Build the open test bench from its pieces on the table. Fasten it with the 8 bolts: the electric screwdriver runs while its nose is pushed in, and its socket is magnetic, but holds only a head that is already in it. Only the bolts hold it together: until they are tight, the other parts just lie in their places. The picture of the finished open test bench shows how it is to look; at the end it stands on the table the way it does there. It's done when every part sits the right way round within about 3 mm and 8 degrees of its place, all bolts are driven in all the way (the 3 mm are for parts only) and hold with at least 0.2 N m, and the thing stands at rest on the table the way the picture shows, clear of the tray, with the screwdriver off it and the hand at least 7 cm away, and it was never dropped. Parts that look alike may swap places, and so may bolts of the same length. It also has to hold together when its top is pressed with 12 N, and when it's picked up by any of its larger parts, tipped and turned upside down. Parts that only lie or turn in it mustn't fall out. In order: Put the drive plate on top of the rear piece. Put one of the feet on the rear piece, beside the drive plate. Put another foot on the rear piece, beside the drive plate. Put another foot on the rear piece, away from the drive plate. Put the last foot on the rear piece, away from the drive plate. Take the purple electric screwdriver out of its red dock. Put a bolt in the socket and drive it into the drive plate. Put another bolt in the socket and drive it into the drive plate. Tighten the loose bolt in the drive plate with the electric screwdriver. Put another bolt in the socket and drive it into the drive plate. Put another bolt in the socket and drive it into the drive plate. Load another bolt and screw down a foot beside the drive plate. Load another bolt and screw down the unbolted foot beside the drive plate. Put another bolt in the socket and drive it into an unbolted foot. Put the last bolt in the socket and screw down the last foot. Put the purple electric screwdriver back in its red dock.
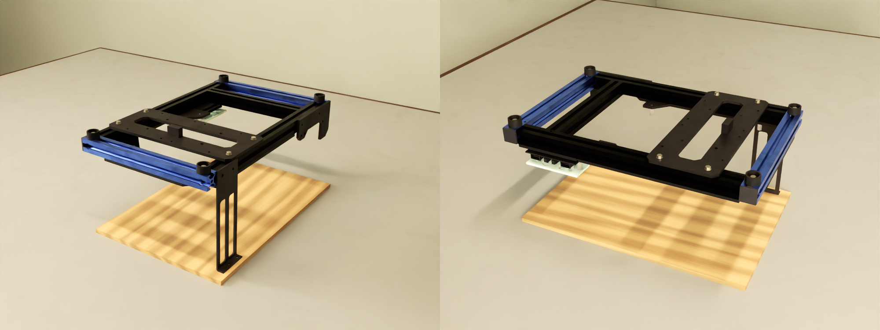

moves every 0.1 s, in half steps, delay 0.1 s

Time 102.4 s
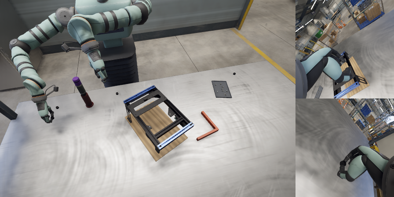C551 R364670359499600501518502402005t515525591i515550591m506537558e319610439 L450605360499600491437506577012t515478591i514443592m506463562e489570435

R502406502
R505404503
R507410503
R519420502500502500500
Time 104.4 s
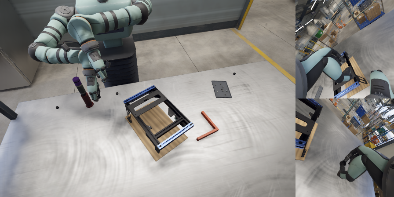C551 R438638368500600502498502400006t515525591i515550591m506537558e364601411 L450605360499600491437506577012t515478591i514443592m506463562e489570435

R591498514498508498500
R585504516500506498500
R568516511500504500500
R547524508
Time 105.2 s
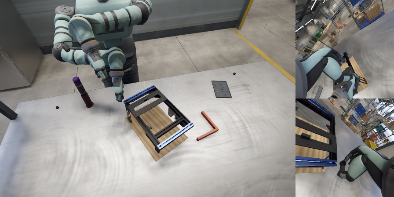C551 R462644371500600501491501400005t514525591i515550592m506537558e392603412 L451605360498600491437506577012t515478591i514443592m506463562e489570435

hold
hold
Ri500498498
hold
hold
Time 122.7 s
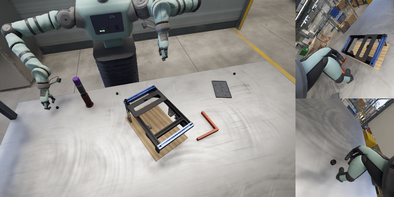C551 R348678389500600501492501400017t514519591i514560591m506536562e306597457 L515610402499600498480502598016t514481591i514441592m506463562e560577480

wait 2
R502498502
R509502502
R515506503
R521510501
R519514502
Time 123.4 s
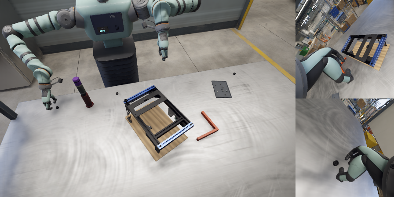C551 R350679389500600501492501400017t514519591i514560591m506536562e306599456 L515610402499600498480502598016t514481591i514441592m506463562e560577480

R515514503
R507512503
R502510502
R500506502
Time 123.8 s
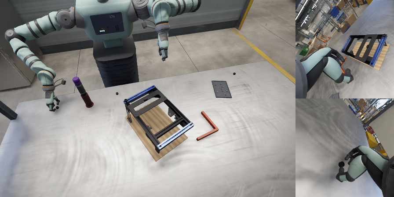C551 R353683389500600501492501400017t514519591i514560591m506536562e307604455 L515610402499600498480502598016t514481591i514441592m506463562e560577480

hold
hold
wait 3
R500500502
R500504502
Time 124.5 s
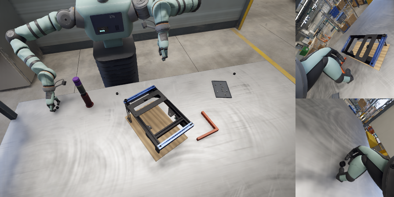C551 R353684389500600501492501400017t514519591i514560591m506536562e307605455 L515610402499600498480502598016t514481591i514441592m506463562e560577480

R500506502
R500506502
hold
R500496502
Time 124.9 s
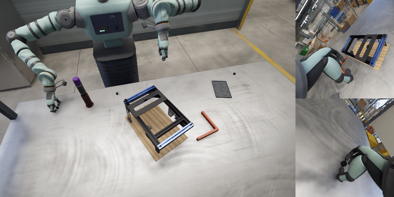C551 R353685389500600501492501400016t514519590i514560591m506536562e308606455 L515610403499600498480502598016t514481591i514441592m506463562e560577480

hold
Ri499499501
hold
hold
R498498502
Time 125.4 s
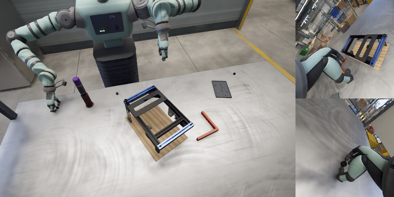C551 R353685389500600501492501400016t514519590i514559592m506536562e308606455 L515610402499600498480502598016t514481591i514441592m506463562e560577480

Rt500501500i500499500
Rt501505500i501495500
hold
Ri500495500
Rt500502500i500495500
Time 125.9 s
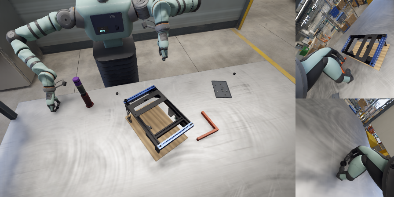C551 R353685389500600501492501400011t515522591i515556591m506536562e308606455 L515610402499600498480502598016t514481591i514441592m506463562e560577480

Rt500502500i501495500
Rt500502500i501495500
Rt500503500i500497500
Rt500500499i500499499
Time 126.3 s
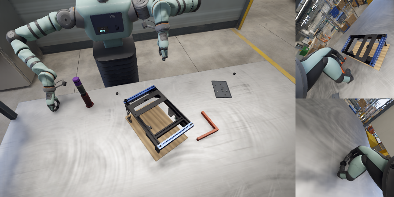C551 R353685389500600501492501400006t515525591i515550592m506536562e308606455 L515610402499600498480502598016t514481591i514441592m506463562e560577480

Rm500500498
Rt500501499i500498499
Rt500502499m500500498
Rm500500498
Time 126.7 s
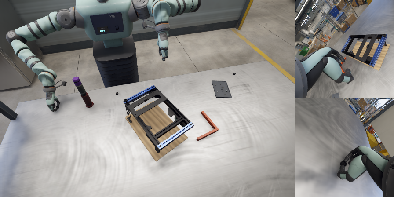C551 R353685389500600501492501400006t514525590i515550591m506536560e308606455 L515610402499600498480502598016t514481591i514441592m506463562e560577480

hold
hold
R500494502
R500488502
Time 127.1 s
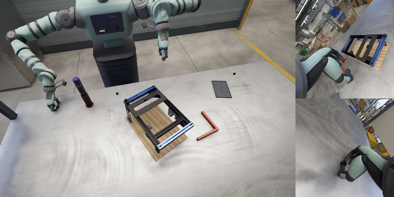C551 R353685389500600501492501400006t515525590i515550591m506536559e308606455 L515610402499600498480502598016t514481591i514441592m506463562e560577480

R500476502
R500464502
R500456502
R502452502
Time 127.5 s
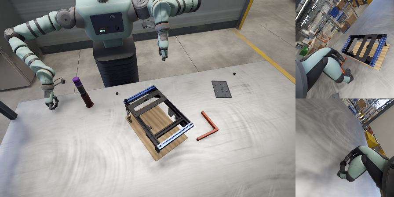C551 R353679389500600501492501400006t515525590i515550591m506536559e307602455 L515610402499600498480502598016t514481591i514441592m506463562e560577480

R500462500
R500482502
Rt500501500
hold
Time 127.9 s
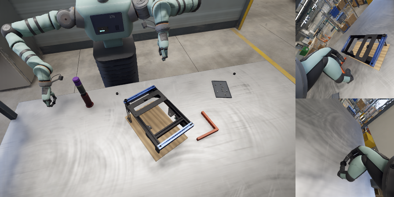C551 R353674389500600501492501400006t515525590i515550591m506536559e306597456 L515610402499600498480502598016t514481591i514441592m506463562e560577480

hold
hold
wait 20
Rt501501500
hold
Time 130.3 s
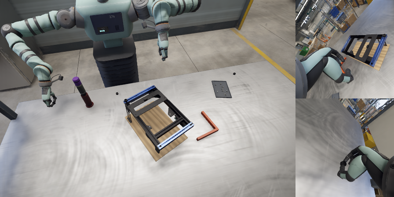C551 R353674389500600501492501400006t515525590i515550591m506536559e306597456 L515610402499600498480502598016t514481591i514441592m506463562e560577480

hold
Rt500502499i500497499
hold
hold
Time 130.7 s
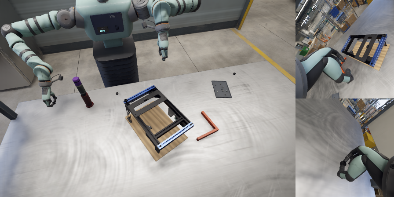C551 R353674389500600501492501400006t515525591i515550591m506536559e306597456 L515610402499600498480502598016t514481591i514441592m506463562e560577480

hold
hold
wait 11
R500492502
R500480502
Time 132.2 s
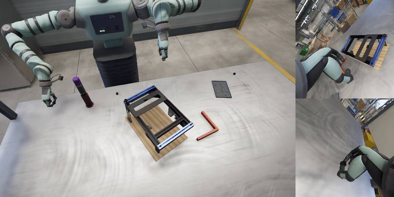C551 R353674389500600501492501400006t515525591i515550591m506536558e306597456 L515610402499600498480502598016t514481591i514441592m506463562e560577480

R500460502
R500440502
R500424502
R500414502
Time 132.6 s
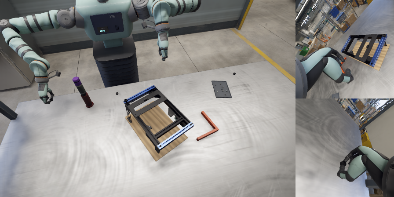C551 R353664389500600501492501400006t515525591i515550591m506536558e306591457 L515610402499600498480502598016t514481591i514441592m506463562e560577480

R500410502
R500410502
R500410502
R500408502
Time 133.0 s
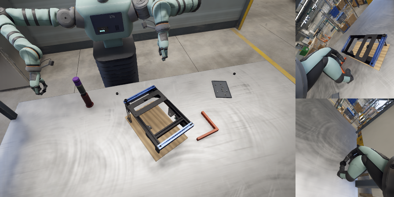C551 R353645389500600501492501400006t515525591i515550591m506536558e306579461 L515610402499600498480502598016t514481591i514441592m506463562e560577480

R501410504
R498416502
R498430502
R500450502
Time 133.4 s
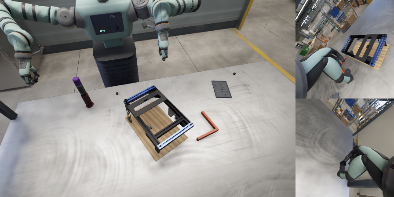C551 R353626389500600501492501400006t515525591i515550591m506536558e307569465 L515610402499600498480502598016t514481591i514441592m506463562e560577480

R500470500
R498486500
R498494502
hold
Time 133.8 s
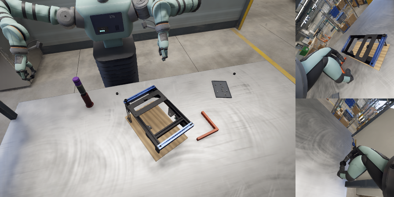C551 R353621388500600501492501400006t515525591i515550591m506536558e308567467 L515610402499600498480502598016t514481591i514441592m506463562e560577480

hold
hold
B500505500
B500515500
B500526500
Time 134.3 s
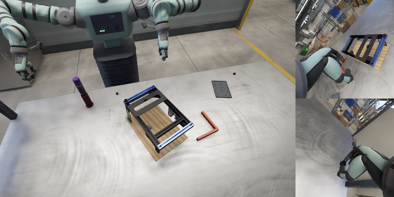C551 R353622389500600501492501400006t515525591i515550591m506536558e309567467 L515610402499600498480502598016t514481591i514441592m506463562e561577480

B500535500
B500544500
B500552500
B500558500
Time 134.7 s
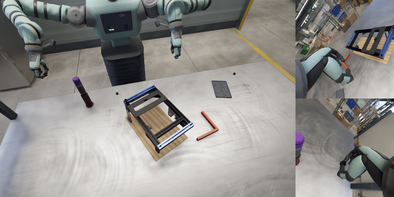C551 R371621392500600501492501400006t515525591i515550591m506536558e323567470 L533610406499600498480502598016t514481591i514441592m506463562e576577483

B500562500
B500565500
B500566500
B500566500
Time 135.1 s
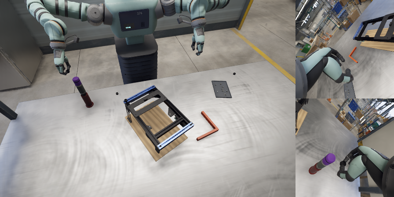C551 R398621398500600501492501400006t515525591i515550591m506536558e350567475 L560610411499600498480502598016t514481591i514441592m506463562e602577488

B500563500
R498498502 B500559500
B500553500
B500546500
